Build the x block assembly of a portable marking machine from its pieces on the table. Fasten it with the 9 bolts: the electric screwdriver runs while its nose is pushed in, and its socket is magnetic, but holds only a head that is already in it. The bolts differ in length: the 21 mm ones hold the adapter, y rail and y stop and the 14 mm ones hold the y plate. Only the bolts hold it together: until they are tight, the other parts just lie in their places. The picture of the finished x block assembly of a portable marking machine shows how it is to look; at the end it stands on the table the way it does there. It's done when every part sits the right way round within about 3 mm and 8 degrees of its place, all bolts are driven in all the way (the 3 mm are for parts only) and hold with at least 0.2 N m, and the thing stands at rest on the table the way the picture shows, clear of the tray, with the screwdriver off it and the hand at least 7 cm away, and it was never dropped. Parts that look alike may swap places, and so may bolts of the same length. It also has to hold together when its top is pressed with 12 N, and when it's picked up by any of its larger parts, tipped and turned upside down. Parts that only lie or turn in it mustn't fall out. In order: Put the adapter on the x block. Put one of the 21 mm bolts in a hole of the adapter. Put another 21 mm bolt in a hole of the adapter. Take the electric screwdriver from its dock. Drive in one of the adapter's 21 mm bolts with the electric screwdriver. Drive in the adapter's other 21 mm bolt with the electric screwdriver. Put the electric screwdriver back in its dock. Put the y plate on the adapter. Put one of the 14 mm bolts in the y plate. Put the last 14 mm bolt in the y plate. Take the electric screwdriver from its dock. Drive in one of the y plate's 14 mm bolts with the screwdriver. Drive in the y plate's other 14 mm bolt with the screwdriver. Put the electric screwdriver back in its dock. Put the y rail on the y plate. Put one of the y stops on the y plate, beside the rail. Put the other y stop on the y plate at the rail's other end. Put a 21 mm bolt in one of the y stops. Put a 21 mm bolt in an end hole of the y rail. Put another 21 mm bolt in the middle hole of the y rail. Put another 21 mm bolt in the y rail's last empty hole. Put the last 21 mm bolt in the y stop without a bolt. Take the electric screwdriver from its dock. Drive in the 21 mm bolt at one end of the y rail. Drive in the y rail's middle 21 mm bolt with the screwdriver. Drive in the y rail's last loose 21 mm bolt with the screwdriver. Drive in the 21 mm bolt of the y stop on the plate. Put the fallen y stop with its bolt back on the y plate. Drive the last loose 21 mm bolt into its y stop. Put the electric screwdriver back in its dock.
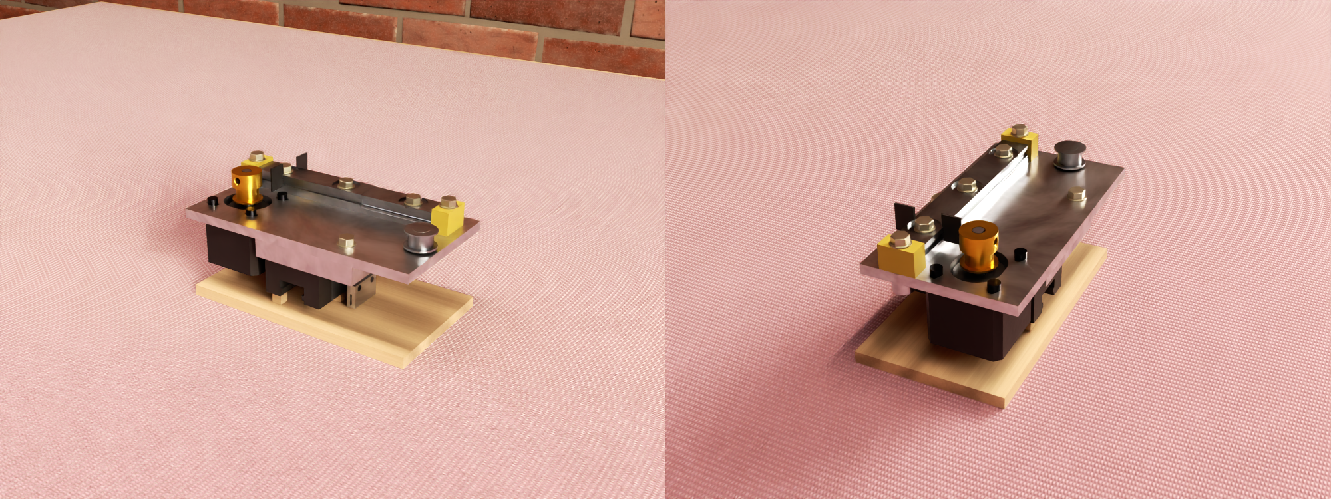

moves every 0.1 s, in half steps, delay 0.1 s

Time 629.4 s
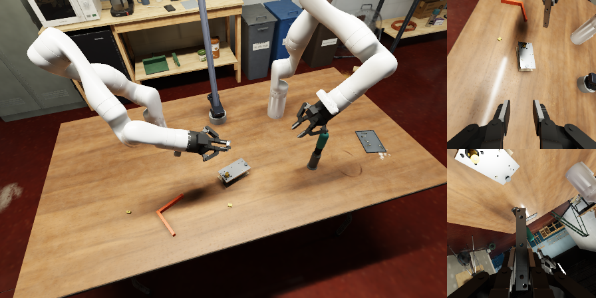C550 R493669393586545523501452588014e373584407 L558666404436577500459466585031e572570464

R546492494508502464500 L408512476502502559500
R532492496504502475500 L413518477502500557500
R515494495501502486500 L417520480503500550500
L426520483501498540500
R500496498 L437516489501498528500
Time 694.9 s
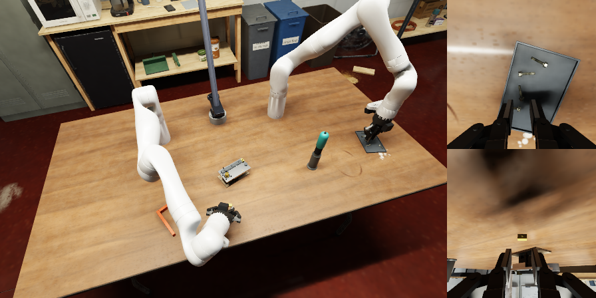C550 R492723356519571568403501526028e433658366 L669726447499600501596501529023e625587475

hold
hold
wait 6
R500502502
R501506506
R504512511
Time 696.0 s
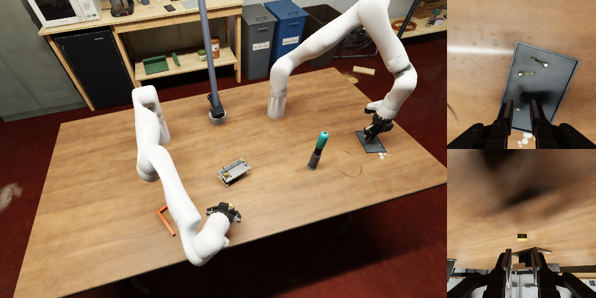C550 R492723357518571568403500526028e433657366 L669726447499600501596501529023e625587475

R507518519498500500500
R506522523
R504520522e473498495
R503518516
R504514513500500498500
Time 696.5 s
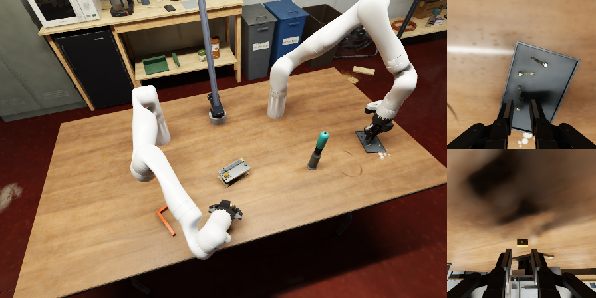C550 R493728362518571568403500525028e428655365 L669726447499600501596501529023e625587475

R504510511
R501506506
R501502504
hold
hold
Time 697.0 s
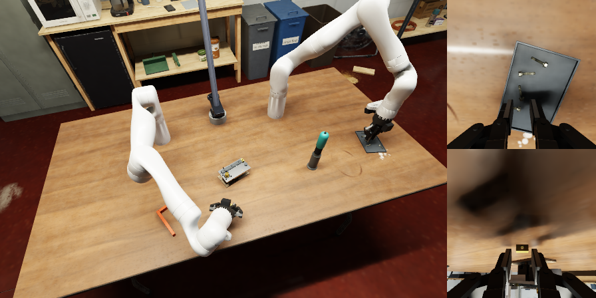C550 R494730364518571568403501525028e425656365 L669726447499600501596501529023e625587475

R500500498500500500472
hold
hold
hold
hold
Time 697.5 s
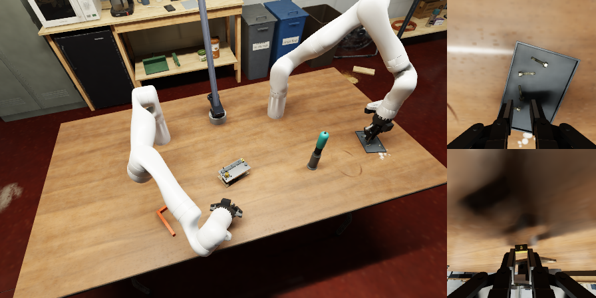C550 R494730364518571568403501525016e425656365 L669726447499600501596501529023e625587475

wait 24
R500500500
R498494500
R498486500
R500474498
R500466498498496500500
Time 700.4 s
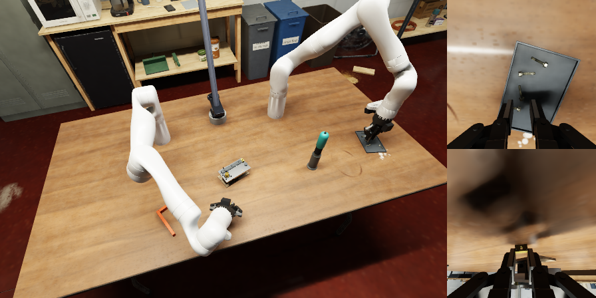C550 R494729364518571568403501525016e425655365 L669726447499600501596501529023e625587475

R497462505494490501500
R496460509488482502500
R492464514480472504500
R491470518476462502500
R490478522470456501500
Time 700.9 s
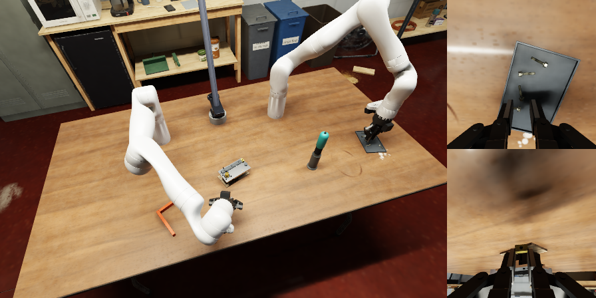C550 R492720366510577563401502513016e427644367 L669726447499600501596501529023e625587475

R486482523467452500500
R486482523465450496500e492420526
R487482521466448492500
R487484521466448490500
R487484521467450486500
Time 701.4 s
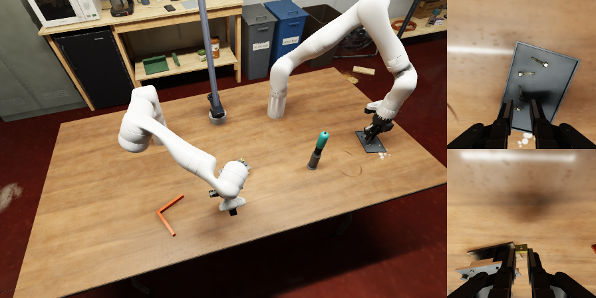C550 R489715372489592537405502469016e428624373 L669726447499600501596501529023e625587475

R490484522471450483500e454432527
R490486522472450481500
R492490526474450478500
R492490524477450474500
R490488524479450471500e418464517
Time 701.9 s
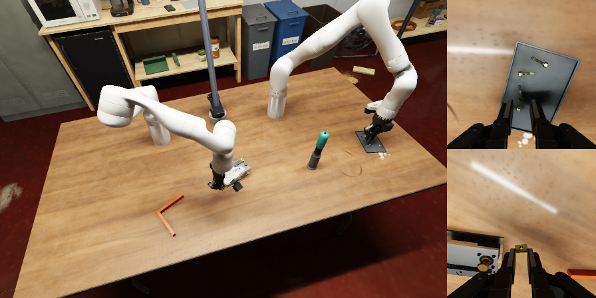C550 R486712378495600506430501429016e417606380 L669726447499600501596501529023e625587475

R490488526483450471500
R492490526484448468500
R492492524488448468500
R490494526492450465500e385530494
R490494526496452466500e379564481
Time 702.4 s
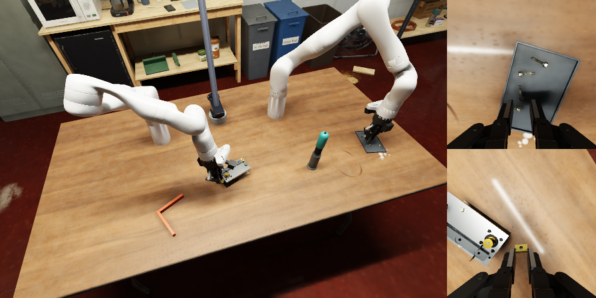C550 R484709384523597494471501404016e394601384 L669726447499600501596501529023e625587475

R492494524498454468500e378606465
R494494521501456469500e387646457
R495498517503462473500e406660462
R497500515504468477500e432656472
R497500515505470481500e452642480
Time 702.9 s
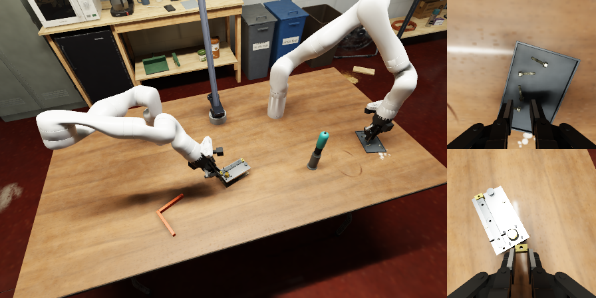C550 R482707390549587507513501401016e365628376 L669726447499600501596501529023e625587475

R495502515505472481500
R495504515507472482500
R495506517509470482500
R495512515507472484500
R496518513508478486500
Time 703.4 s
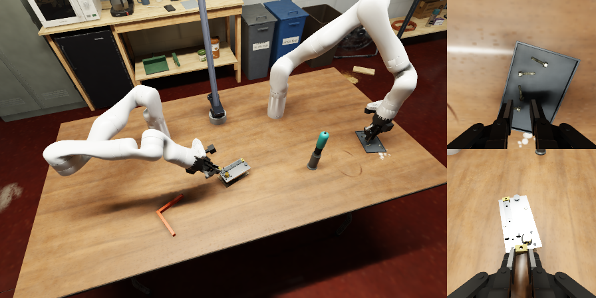C550 R480708394560576526539500408016e355658374 L669726447499600501596501529023e625587475

R498524511504486491500e498568502
R499530506503492495500
R500530502
R502526500
R502518500
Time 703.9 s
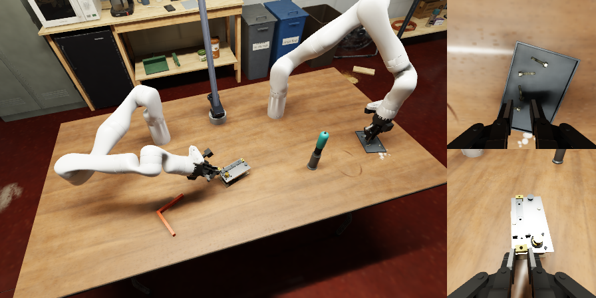C550 R480714397562570536550501413016e354674375 L669726447499600501596501529023e625587475

R500512500
R500506498
hold
hold
hold
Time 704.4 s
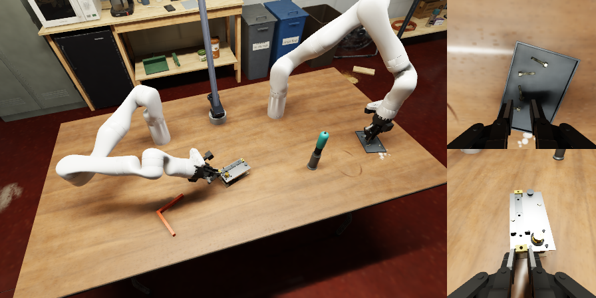C550 R480717396561570536550501413016e354675375 L669726447499600501596501529023e625587475

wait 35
R500502502
R502504502
R502508502500502500500
R502508502
R500508500
R502506498
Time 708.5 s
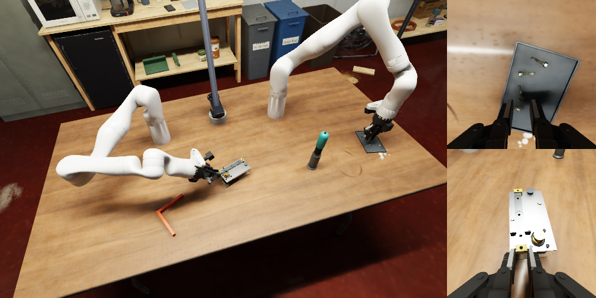C550 R480718397562570535549501413016e354676375 L669726447499600501596501529023e625587475

R502506498
R504504499
hold
hold
R500502500
